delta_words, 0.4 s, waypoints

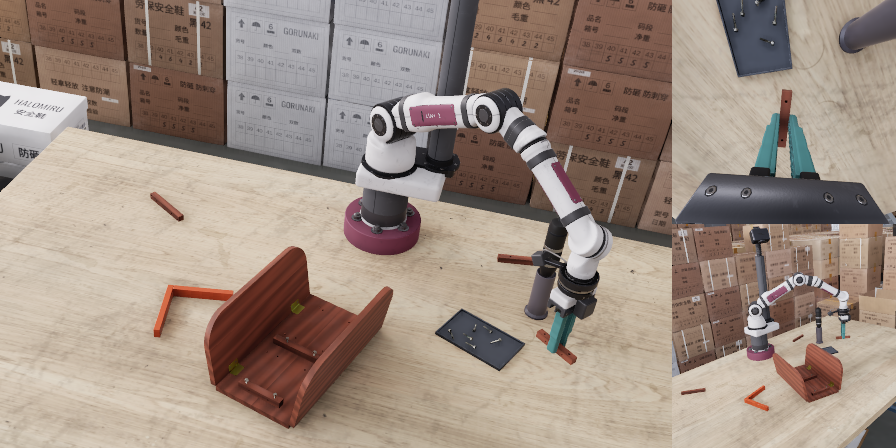R 488 1127 1204, -1 100 1, 80 0 60, 12. Camera 1195, 4 59 81, 100 -7 0

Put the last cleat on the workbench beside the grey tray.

R right 11 down 50 near 4 tipnear 1 ccw 1 close 12
